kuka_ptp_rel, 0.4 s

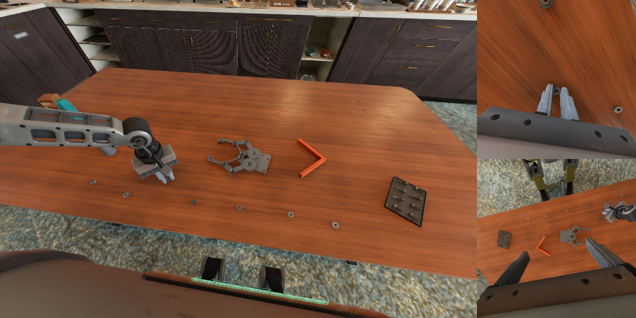R joints 127 19 -76 86 -53 114 -100, 337 -52 1238, -1 1 -100, 0 100 0, 110. L joints 91 63 -124 112 -103 60 -87, 366 295 776, 0 0 -100, -64 77 0, 16. Torso joints 386. Base. Head 8 52. Camera 114 10 1252, 61 9 -79, 14 -99 0

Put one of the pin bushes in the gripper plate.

R: PTP_REL {A1 0.01, A2 0.02, A3 0.01, A4 0.05, A5 0.02, A6 -0.01, A7 0.03}
L: PTP_REL {A1 1.27, A2 0.78, A3 0.54, A4 1.09, A5 0.84, A6 1.55, A7 -0.24}
L: GRIP(0.0)
